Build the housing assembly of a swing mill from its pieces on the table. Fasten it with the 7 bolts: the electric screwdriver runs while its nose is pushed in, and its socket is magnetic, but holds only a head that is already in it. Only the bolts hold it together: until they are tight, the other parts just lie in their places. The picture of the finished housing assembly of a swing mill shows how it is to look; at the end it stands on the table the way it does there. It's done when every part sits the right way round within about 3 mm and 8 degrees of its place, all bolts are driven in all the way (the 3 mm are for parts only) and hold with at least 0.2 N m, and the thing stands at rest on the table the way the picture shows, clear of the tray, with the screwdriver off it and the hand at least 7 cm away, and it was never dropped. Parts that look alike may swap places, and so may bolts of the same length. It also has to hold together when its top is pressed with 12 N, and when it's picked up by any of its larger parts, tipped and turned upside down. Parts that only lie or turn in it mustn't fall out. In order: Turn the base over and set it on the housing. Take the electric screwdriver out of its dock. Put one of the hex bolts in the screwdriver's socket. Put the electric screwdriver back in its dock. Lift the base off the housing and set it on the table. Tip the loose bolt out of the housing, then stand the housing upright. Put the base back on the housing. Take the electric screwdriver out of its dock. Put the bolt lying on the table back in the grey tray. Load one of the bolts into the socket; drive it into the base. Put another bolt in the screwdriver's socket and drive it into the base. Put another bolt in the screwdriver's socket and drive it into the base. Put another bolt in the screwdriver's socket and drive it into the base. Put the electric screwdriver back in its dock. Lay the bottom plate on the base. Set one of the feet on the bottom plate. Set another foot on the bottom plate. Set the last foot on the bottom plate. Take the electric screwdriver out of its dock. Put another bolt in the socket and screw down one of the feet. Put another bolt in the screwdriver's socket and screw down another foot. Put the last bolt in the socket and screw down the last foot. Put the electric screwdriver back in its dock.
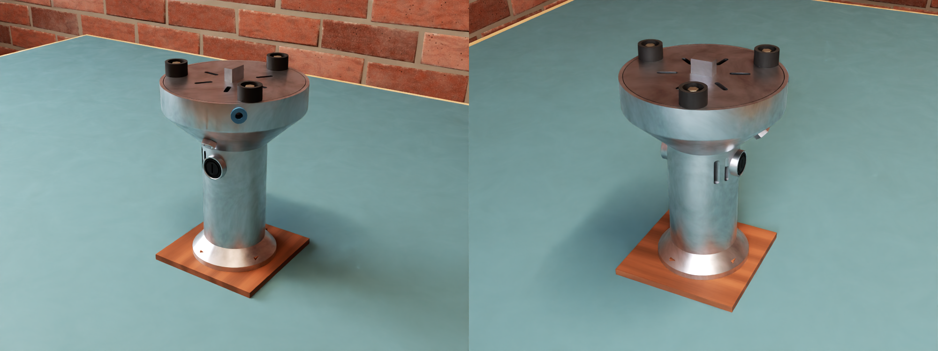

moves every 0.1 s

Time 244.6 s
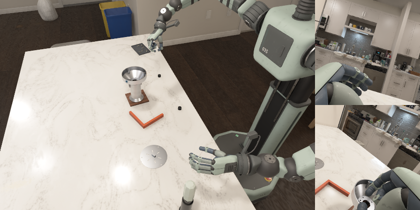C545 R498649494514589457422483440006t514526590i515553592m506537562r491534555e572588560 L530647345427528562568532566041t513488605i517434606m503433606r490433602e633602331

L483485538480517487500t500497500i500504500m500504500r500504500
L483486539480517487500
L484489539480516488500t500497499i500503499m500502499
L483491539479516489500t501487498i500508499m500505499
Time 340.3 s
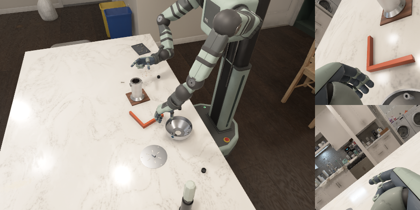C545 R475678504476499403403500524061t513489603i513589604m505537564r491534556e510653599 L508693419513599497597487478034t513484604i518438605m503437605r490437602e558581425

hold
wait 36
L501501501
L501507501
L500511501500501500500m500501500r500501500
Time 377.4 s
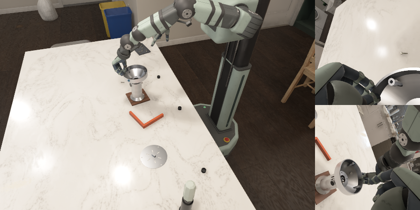C545 R502639502482598510423493437061t513489603i513589604m505537563r492534555e520552562 L454673483519598489588478458000t516464603i520454605m504459606r491466600e529585472

Lm501513492
Li498517492m500516490
Li500521489m500515490
Li500523488m501508495
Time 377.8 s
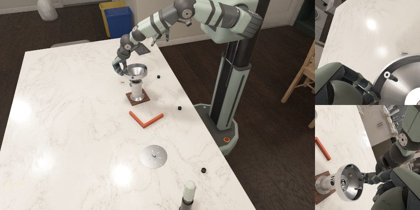C545 R502639502482598510423493437061t513489603i513589604m505537563r492534555e520552562 L454673483519598489588478458000t517463603i517453605m503462605r491466600e529585472

Li499521489m501505497
hold
Lt497472482i498520490m501507496
Li498519491m501511494
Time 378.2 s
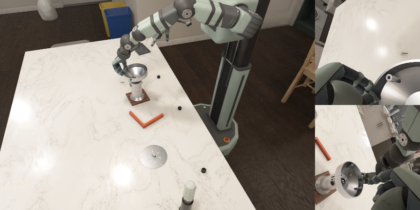C545 R502639502482598510423493437061t513489603i513589604m505537563r492534555e520552562 L454673483519598489588478458000t517463603i519453605m505459606r491466600e529585472

Li497518491m500512492
Lt497472483m501511493
Li498520490m501506497
Li497517492
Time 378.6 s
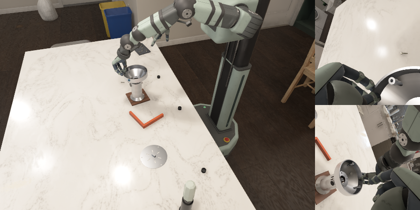C545 R502639502482598510423493437061t513489603i513589604m505537563r492534555e520552562 L454673483519598489588478458000t516464603i519454605m502460606r491466600e529585472

Lt497471482i496516493m502505498
Li498519490m502506497
Li499521489m502507496
Li495514493m501511493
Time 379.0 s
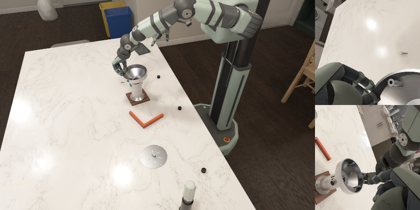C545 R502639502482598510423493437061t513489603i513589604m505537563r492534555e520552562 L454673483519598489588478458000t515463603i519454605m503458607r490465600e529585472

Li497516492
Li498519490m501513492
Li500521489m500516490
Lt497473483i501523488m500513492
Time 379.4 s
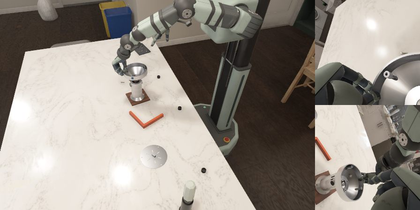C545 R502639502482598510423493437061t513489603i513589604m505537563r492534555e520552562 L454673483519598489588478458000t517462603i517453605m503461605r491466600e529585472

Li499522489m501506497
L502496501m501505498
L502493501i499521489m501507496
Lt495473483i498520490m500511493
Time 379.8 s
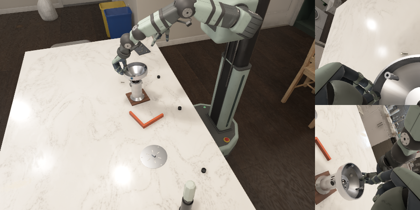C545 R502639502482598510423493437061t513489603i513589604m505537563r492534555e520552562 L454671484519598489588478458000t517462603i518453605m502461605r491466600e529584472

L501497500t495473483m501508495
Lt495473483m502502499
hold
Li497519491m502504498
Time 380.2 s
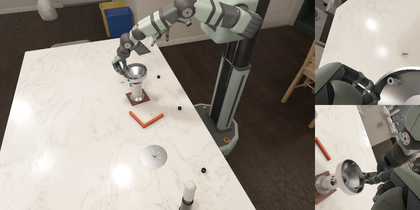C545 R502639502482598510423493437061t513489603i513589604m505537563r492534555e520552562 L454671483519598489588478458000t516463603i519453605m503458607r490465600e529584472

Li497518491m502510494
Lm501512493
Lm502510495
Lm502506497
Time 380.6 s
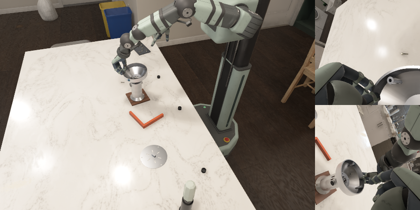C545 R502639502482598510423493437061t513489603i513589604m505537563r492534555e520552562 L454671483519598489588478458000t516463603i519453605m504458607r490466600e529584472

Lm501511494
Lm500514491
Lm501511494
hold
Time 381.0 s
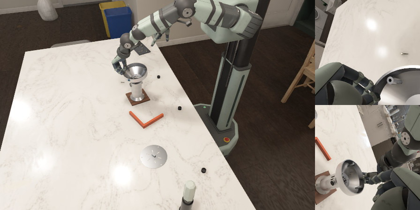C545 R502639502482598510423493437061t513489603i513589604m505537563r492534555e520552562 L454671483519598489588478458000t516463603i519453605m504458606r491466600e529584472

Lm501512493r500500501
Lm500514491
hold
Lt495472483m501511494r500500499
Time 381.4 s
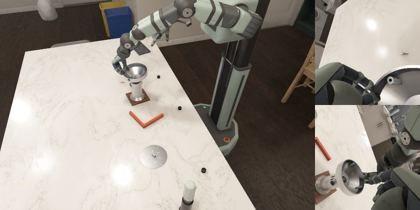C545 R502639502482598510423493437061t513489603i513589604m505537563r492534555e520552562 L454671483519598489588478458000t516463603i519453605m503459606r490466601e529584472

Lt496472483m501510495r500501499
hold
Lt496472482m501512493
Li497517492m500515491
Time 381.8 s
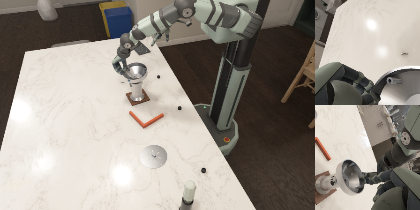C545 R502639502482598510423493437061t513489603i513589604m505537563r492534555e520552562 L454671483519598489588478458000t515463603i519453605m504458607r490466600e529584472

hold
Lm501512493r501500500
Li496515493m501510494
hold
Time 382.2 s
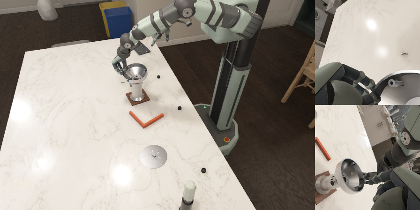C545 R502639502482598510423493437061t513489603i513589604m505537563r492534555e520552562 L454671483519598489588478458000t515464603i522455605m504459606r491465601e529584472

Li496512495
Li494507497m501512492r500501499
hold
Li496513494m501512493
